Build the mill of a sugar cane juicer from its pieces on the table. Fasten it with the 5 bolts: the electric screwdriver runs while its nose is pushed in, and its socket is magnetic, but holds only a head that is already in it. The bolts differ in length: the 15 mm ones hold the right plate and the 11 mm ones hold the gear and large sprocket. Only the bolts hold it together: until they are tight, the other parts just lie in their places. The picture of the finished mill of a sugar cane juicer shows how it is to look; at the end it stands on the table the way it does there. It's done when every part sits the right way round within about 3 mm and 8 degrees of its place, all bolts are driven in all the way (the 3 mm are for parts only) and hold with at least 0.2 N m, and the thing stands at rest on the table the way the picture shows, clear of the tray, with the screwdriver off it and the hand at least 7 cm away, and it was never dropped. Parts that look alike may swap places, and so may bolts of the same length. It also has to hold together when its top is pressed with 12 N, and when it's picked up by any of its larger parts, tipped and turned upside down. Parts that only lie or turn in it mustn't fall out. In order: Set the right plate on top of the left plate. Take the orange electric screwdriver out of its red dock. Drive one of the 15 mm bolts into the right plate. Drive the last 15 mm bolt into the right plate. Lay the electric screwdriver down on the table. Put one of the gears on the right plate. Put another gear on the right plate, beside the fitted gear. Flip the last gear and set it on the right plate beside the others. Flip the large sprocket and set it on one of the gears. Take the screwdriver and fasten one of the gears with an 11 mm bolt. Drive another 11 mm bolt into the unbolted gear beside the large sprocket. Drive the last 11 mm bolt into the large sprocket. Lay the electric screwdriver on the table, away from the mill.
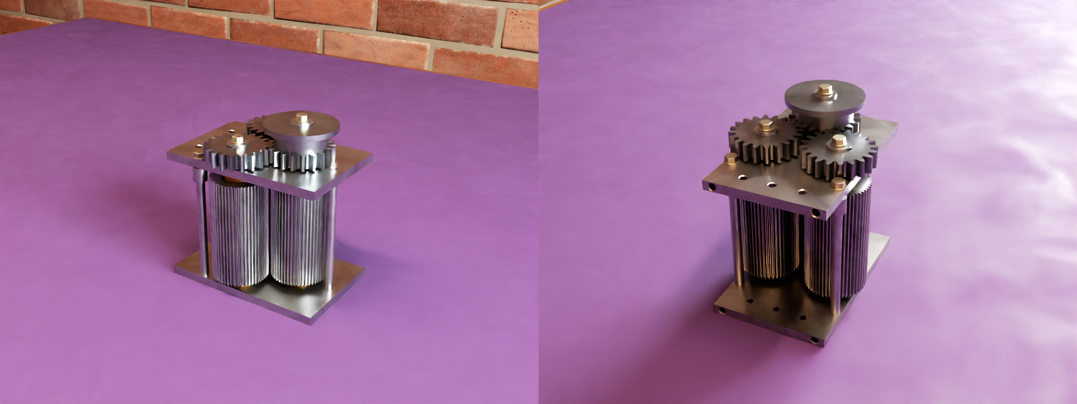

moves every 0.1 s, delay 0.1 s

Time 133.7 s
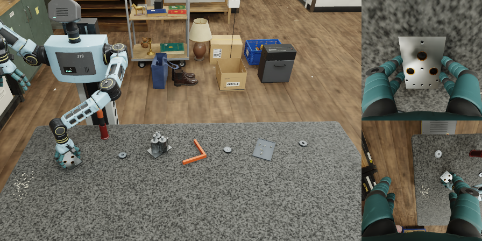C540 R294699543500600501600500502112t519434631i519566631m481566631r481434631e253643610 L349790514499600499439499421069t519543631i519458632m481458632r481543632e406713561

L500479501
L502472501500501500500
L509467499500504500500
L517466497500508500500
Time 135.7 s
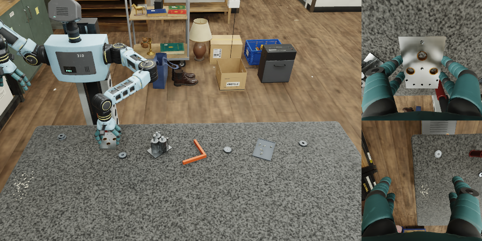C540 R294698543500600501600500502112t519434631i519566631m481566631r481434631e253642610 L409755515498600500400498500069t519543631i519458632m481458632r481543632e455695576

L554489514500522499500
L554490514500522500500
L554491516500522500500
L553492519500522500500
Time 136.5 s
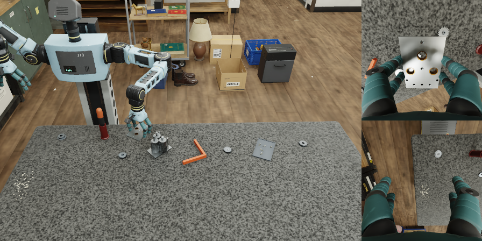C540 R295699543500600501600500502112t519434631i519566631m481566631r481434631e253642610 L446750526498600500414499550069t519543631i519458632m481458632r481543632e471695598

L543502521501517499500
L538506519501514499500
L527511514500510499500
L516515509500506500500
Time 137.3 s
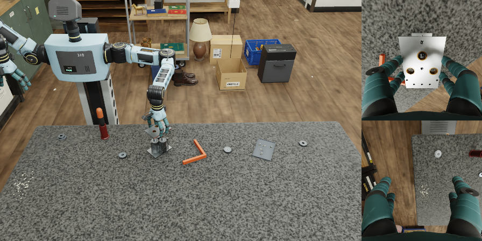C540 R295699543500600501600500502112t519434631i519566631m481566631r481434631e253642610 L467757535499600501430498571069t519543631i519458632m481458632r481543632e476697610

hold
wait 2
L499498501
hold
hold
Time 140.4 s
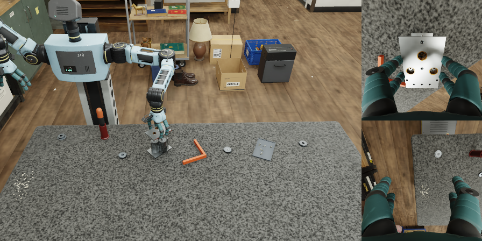C540 R295699543500600501600500502112t519434631i519566631m481566631r481434631e253642610 L467759534500600501431499572069t519543632i519458632m481458632r481543632e476698610

L499500501
L499501501
L499502501
L499503501
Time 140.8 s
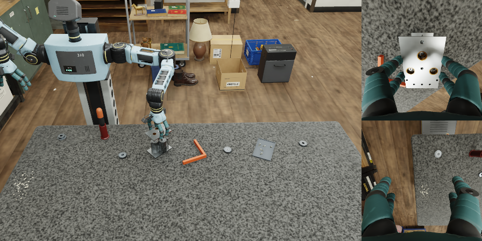C540 R295699543500600501600500502112t519434631i519566631m481566631r481434631e253642610 L467760534501600501431499572069t519543632i519458632m481458632r481543632e476698610

L499503501
L499503501i500536492
L499504502
L499503502
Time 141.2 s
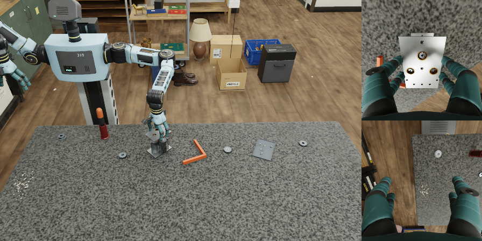C540 R295699543500600501600500502112t519434631i519566631m481566631r481434631e253642610 L467762534501600501431499572069t519543632i519458632m481458632r481543632e476698609

hold
L499499501
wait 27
L499499502
L499500502
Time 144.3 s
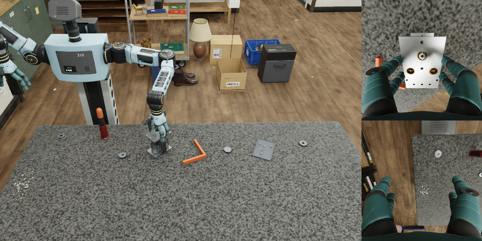C540 R295699543500600501600500502112t519434631i519566631m481566631r481434631e253642610 L467763535501600501431499572069t519543632i519458632m481458632r481543632e476698609

L499502501
L499503501
L499504501
L498504501
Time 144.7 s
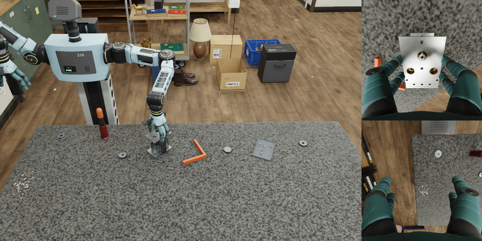C540 R295699543500600501600500502112t519434631i519566631m481566631r481434631e253642610 L467765535501600501431499572069t519543632i519458632m481458632r481543632e476698609

L498505501
L498505501
L498505502
L498505502
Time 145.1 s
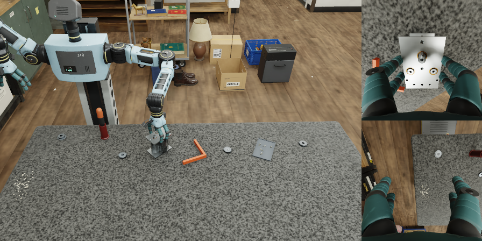C540 R295698543500600501600500502112t519434631i519566631m481566631r481434631e253642610 L466767535501600501430500572069t519543632i519458632m481458632r481543632e475699609

L498504502
L498504502
L499503502
hold
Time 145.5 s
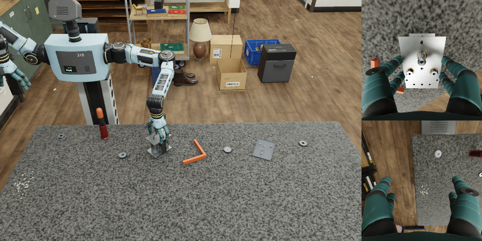C540 R295698543500600501600500502112t519434631i519566631m481566631r481434631e253642610 L466769535501600501430500572069t519543632i519458632m481458632r481543632e475699609

L499498501
hold
hold
hold
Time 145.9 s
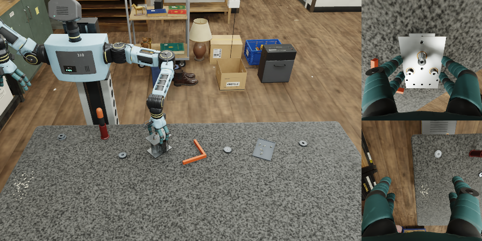C540 R295699543500600501600500502112t519434631i519566631m481566631r481434631e253642610 L466769535500600501430499572069t519543632i519458632m481458632r481543632e475699609

L498498502
hold
hold
hold
hold
hold
hold
hold
Li500537491m500537490
hold
hold
hold
Lm500537491
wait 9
L499498502
L500498502501500499500
L500498502501500500500
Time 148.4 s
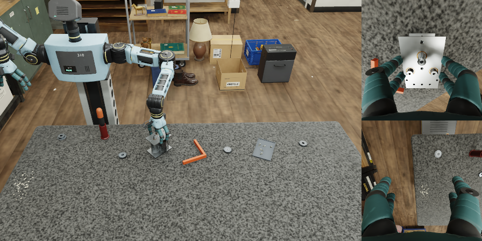C540 R295699543500600501600500502112t519434631i519566631m481566631r481434631e253642610 L466769535501600501430500572069t519543632i519458632m481458632r481543632e475699609

L499499501500500500500
L499500501499500500500
L499500501498500499500
L499501501499500499500
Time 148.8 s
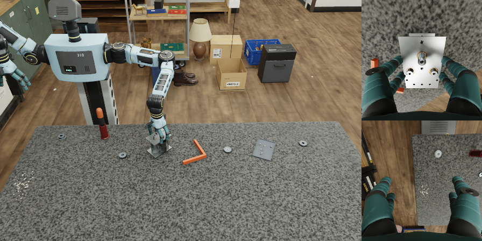C540 R295699543500600501600500502112t519434631i519566631m481566631r481434631e253642610 L466769535501600501430499572069t519543632i519458632m481458632r481543632e475699609

L499501501500500499500
hold
hold
hold
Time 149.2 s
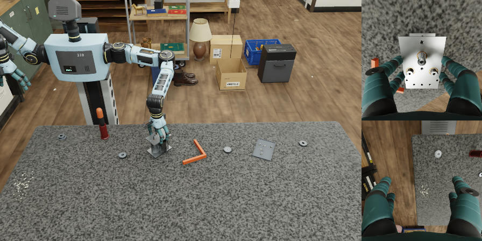C540 R295699543500600501600500502112t519434631i519566631m481566631r481434631e253642610 L466769535501600501430500572069t519543632i519458632m481458632r481543632e475699609

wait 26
L499501500501500501500
L500501500
hold
L500502501499500501500
L500501501
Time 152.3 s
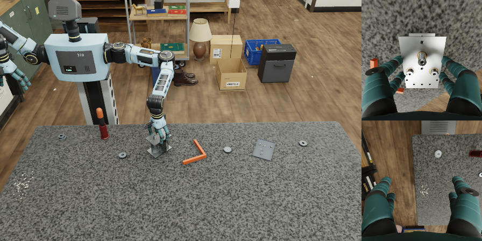C540 R295699543500600501600500502112t519434631i519566631m481566631r481434631e253642610 L466769535500600502430499572069t519543632i519458632m481459632r481543632e475700608

L499501501498500500500t500476498
L499502500499501499500
L499502500500501498500
L500502500501500499500
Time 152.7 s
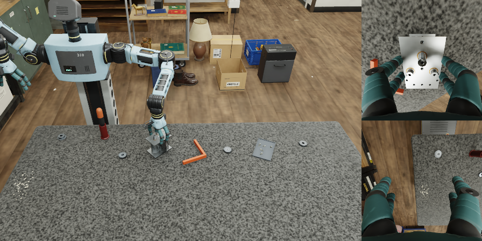C540 R294698543500600501600500502112t519434631i519566631m481566631r481434631e253642610 L466770535500600500430500572069t519543632i519458632m481459632r481543632e475700609

hold
L500502500500500500500
Li500536492m500536491
hold
hold
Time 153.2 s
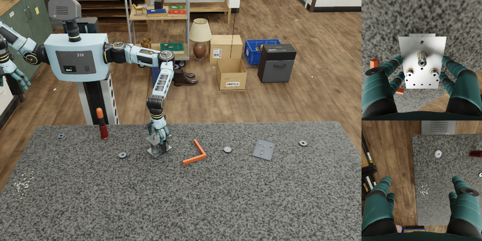C540 R294698543500600501600500502112t519434631i519566631m481566631r481434631e253642610 L466770534500600501430499572070t519544632i519458632m481458631r481544632e475700608

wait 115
L500503500t500487499i500521497m500521497r500479498
Lt500499500i500502500m500502500r500498500
Lt500502500i500498500m500498500r500502500
Lt500504500i500496500m500496500r500504500
Lt500508500i500491500m500490500r500508500
Lt500508500i500490500m500490500r500509500
Li500493499r500509499
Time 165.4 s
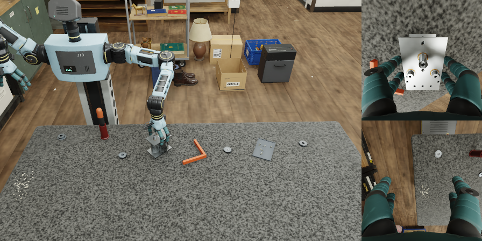C540 R295699543500600501600500502112t519434631i519566631m481566631r481434631e253642610 L467771534501600501430499572078t519548632i519454632m481454632r481549632e475700608

L499499502t500501499r500502499
Lr500499499
hold
L500498501t500498500i500503500m500501500r500498500
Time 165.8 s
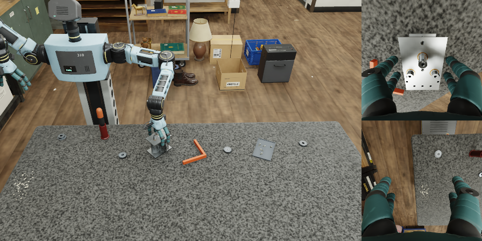C540 R295698543500600501600500502112t519434631i519566631m481566631r481434631e253642610 L467770534501600501430500572089t519553631i519447631m481447632r481554631e475700608

L500494501t500500501i500501500
L500487501t500499500r500498500
L500478501
L500473501500498500500t500498500i500503500m500502500r500497500
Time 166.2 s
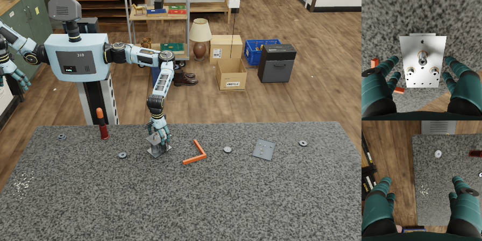C540 R295698543500600501600500502112t519434631i519566631m481566631r481434631e253642610 L467767534501600501430500572087t519552631i519448631m481448631r481552631e476699609

L499473501500493500500t500499500i500501500r500499500
L498478501500487500500t500497500i500503500r500497500
L496484501500482500500t500499500i500500501r500499500
L495490502501479501500i500501500m500501500r500499500
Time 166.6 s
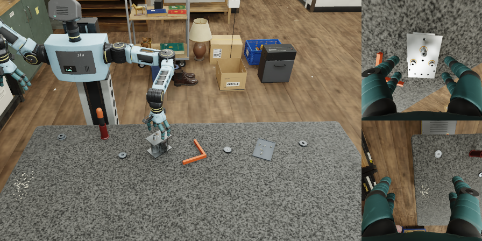C540 R295698543500600501600500502112t519434631i519566631m481566631r481434631e253642610 L467760535501600501424500565083t519550631i519450631m481449631r481550631e476698610

L494492502501477501500
L494494502500476501500t500498500i500502500m500502500r500497500
L494494502500476500500t500494501i500508501m500507501r500491501
L494495502500476500500t500490501i500513501m500513501r500485501
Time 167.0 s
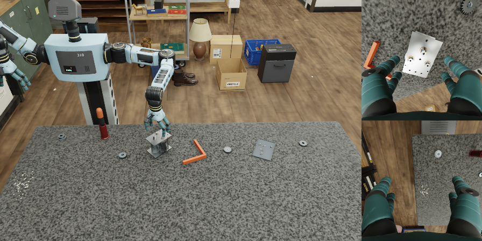C540 R295699543500600501600500502112t519434631i519566631m481566631r481434631e253642610 L464757535499600501408499539079t519548631i519452631m481451632r481547631e476698610

L493494502501476501500t500501500i500499500m500501500r500501500
L493494502501476501500t500503499i500496499r500505499
L493494502501476501500m500495499r500507499
L492495502501476501500i500498499m500498499
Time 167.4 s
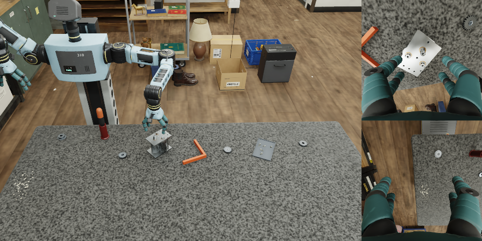C540 R295699543500600501600500502112t519434631i519566631m481566631r481434631e253642610 L462756536498600502401498515076t519547631i519454632m481454632r481545631e476698609

L492495502501476502500
L492495503501476502500t500499500i500501500m500501500r500499500
L492496503501476502500r500499500
L492496502502477501500t500497500i500504500m500503500r500496500
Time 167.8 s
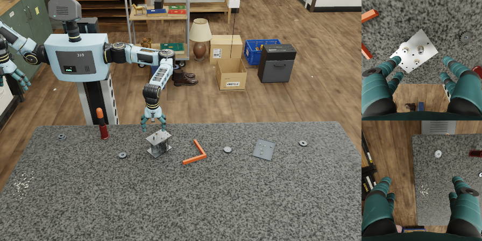C540 R295699543500600501600500502112t519434631i519566631m481566631r481434631e253642610 L460754536496600502401496486077t519547631i519454631m481454631r481547631e476698609

L491496502502477501500t500499500i500501500m500501500r500499500
L490496502502477502500t500497500i500504500m500503500r500496500
L490496502502476502500t500499500i500500501m500501500r500499500
L490496502503476502500i500501500
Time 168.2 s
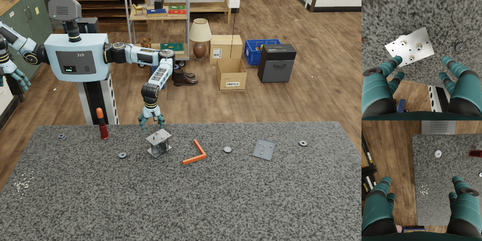C540 R295699543500600501600500502112t519434631i519566631m481566631r481434631e253642610 L456753536493600503409495460072t519545631i519456631m481456631r481544631e475698609

L490496502503476502500
L490497503503476502500t500499500m500501500e499496498
Re500500499 L490497503503477503500
L491497503503477503500t500497500i500503500m500503500r500496500e500497499
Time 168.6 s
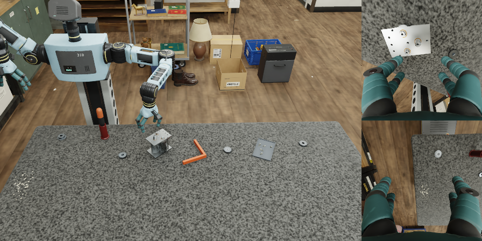C540 R295698543500600501600500502112t519434631i519566631m481566631r481434631e253642610 L453752537490599504424495435071t519544631i519457631m481456631r481544631e475697608

L491498503504477503500t500499500i500501500m500501500r500499500
L490497503504477502500t500497500i500504500m500503500r500496500
L490498503504477502500t500499500i500501500m500501500r500499500
L489498504505476503500
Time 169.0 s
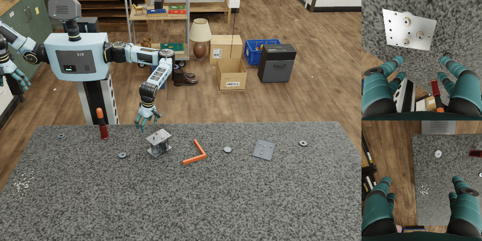C540 R295699543500600501600500502112t519434631i519566631m481566631r481434631e253641610 L449751537486599505445496417067t519542631i519459631m481458631r481541631e475697608

L490498504505476503500
L490498504506477503500t500499500i500501500m500501500r500499500
L489498504506477503500
L489498503506477503500t500497500i500503500m500503500r500496500
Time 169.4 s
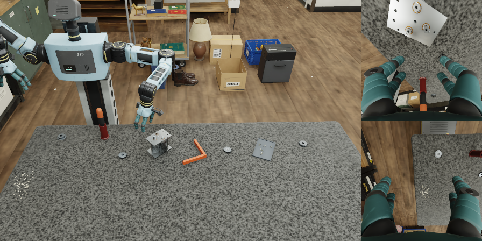C540 R295699543500600501600500502112t519434631i519566631m481566631r481434631e253641610 L446751538481598506470500405066t519541631i519459631m481458631r481541631e475697608

L489498503506477503500t500499500i500501500m500502500r500499500
L489498504506478503500t500498500i500503500m500503500r500497500
L489499504507478503500t500500501i500501500m500501500r500500501
L489499505507478504500t500499500m500501500r500499500
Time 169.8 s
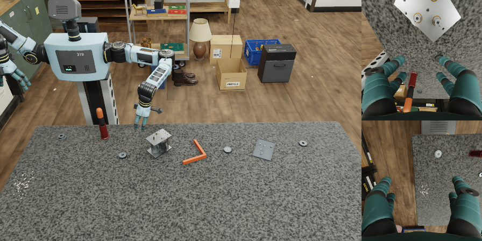C540 R295699543500600501600500502112t519434631i519566631m481566631r481434631e253641610 L442750539476597508496507400062t519539631i519461631m481461631r481539631e475697608

L489499504508478504500
L489498504508478504500t500498500i500503500m500503500r500497500
L489498504509478504500t500499500i500501500m500501500r500499500
L491499504508481503500m500501500
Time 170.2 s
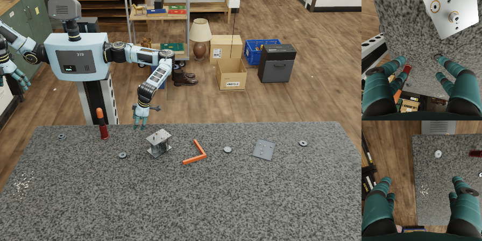C540 R295699543500600501600500502112t519434631i519566631m481566631r481434631e253641610 L438750540470595509522516404059t519538631i519462631m481462631r481537631e475697608

L494499503505488502500
hold
hold
hold
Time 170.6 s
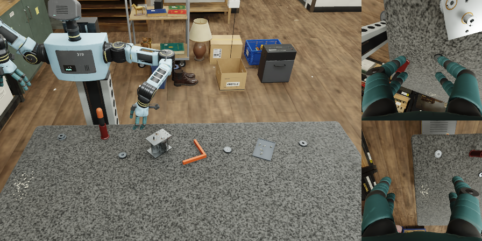C540 R295699543500600501600500502112t519434631i519566631m481566631r481434631e253641610 L436750540466593510534522409059t519537631i519463631m481462631r481537631e475697608

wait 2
Lm500501500
L497499501502495501500
L493499503506488502500t500499500i500501500r500499500
L491499504509482503500t500497500i500505500m500505500r500495500
L489500504510479503500t500493500i500511499m500510499r500490499
L489500504510479504500t500499500i500501500m500501500r500499500
